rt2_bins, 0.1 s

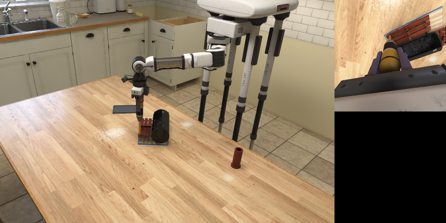R 832 14 208, 0 0 -100, -82 -57 -1, 36. Base. Camera 1571 998 891, -60 -63 -50, -74 67 4

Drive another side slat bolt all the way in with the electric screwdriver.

0 129 128 128 128 128 128 255 128 128 128
